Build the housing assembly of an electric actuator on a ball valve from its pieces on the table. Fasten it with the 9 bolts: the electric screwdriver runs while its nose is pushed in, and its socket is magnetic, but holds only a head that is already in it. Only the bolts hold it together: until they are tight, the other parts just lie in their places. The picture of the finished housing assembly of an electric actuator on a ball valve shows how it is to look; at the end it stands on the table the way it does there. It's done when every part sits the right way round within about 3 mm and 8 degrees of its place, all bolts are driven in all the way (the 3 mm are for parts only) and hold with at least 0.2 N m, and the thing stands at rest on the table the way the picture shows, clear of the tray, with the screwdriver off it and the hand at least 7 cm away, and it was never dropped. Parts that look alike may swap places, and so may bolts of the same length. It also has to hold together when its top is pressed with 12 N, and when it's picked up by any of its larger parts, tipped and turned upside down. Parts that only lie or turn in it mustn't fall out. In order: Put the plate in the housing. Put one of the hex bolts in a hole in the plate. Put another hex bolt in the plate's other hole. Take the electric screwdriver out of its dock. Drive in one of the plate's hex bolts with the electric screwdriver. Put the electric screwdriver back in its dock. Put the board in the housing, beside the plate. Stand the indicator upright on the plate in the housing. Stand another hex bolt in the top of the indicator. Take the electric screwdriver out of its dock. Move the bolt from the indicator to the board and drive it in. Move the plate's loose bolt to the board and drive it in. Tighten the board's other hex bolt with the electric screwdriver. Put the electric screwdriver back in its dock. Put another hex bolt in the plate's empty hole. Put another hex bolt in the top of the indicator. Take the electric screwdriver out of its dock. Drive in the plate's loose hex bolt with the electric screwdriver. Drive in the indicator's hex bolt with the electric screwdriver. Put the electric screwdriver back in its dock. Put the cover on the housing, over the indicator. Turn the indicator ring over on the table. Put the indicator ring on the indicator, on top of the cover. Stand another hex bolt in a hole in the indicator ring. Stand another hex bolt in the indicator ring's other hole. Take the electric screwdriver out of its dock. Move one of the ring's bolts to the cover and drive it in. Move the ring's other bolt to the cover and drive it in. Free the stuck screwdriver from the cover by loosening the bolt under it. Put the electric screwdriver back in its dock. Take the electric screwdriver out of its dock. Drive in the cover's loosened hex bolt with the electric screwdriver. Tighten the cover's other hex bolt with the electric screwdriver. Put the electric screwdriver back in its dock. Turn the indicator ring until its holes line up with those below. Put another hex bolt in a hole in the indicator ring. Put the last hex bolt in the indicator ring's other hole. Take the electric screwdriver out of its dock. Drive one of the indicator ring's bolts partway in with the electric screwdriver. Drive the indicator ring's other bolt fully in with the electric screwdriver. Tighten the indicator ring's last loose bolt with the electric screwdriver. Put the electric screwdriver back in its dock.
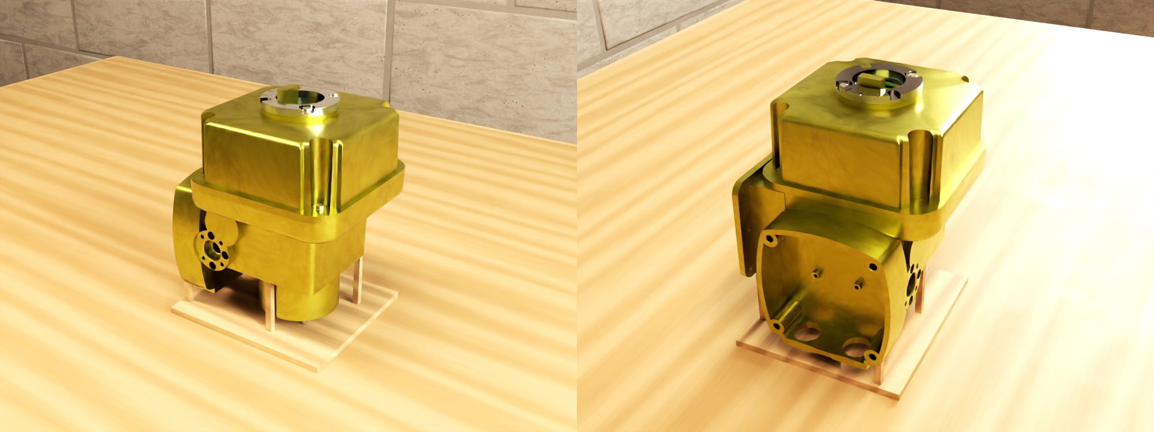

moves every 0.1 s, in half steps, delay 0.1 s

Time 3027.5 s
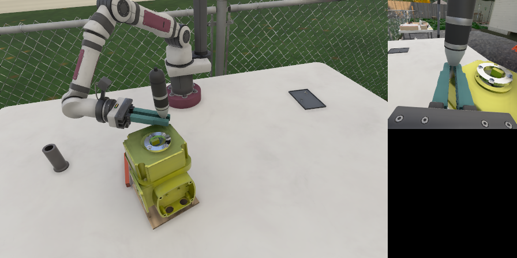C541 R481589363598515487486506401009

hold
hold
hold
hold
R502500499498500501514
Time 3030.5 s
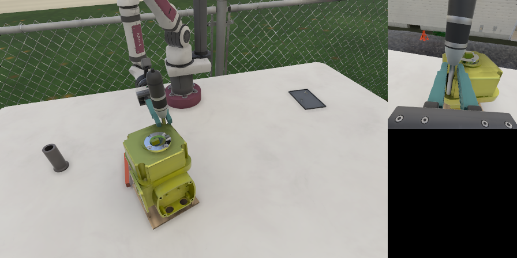C541 R478590360538515409408502462010

hold
hold
R497500499498498501500
R499500498498488501500
R502500499498476501500
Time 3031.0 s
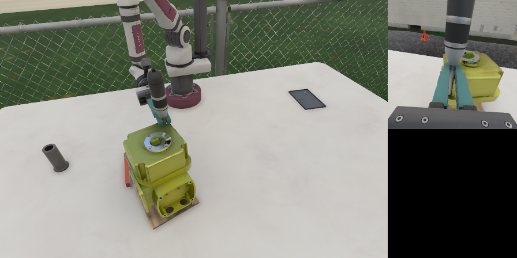C541 R478589360540515409408503460009

R502500499498468501500
R503500501498466501500
R503498501496466502500
R503498501496468502500
R504498500498466501500
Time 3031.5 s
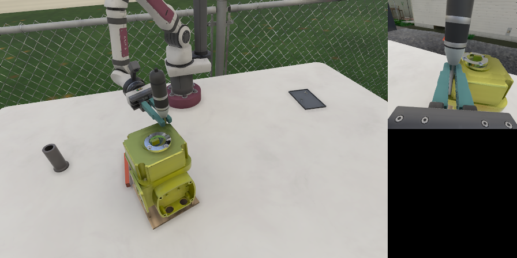C541 R480589361565515426425503434009

R504498500498466501500
R503498501497466499500
R503498501497468499500
R503498501498466501500
R503498501498466501500
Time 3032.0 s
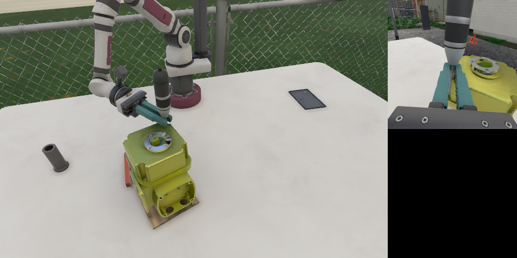C541 R481589362585515450449503414009

R502500504498466501500
R502502504498468501500
R502502504500468500500
R502500504500468500500
R501500502500478500500
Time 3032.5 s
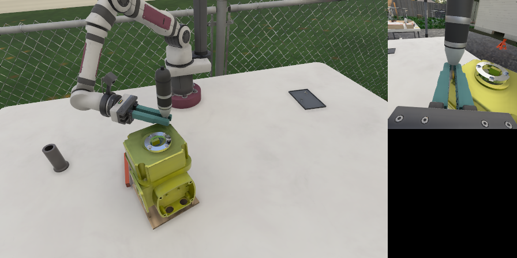C541 R482589363597515479478503402009

hold
hold
hold
hold
hold
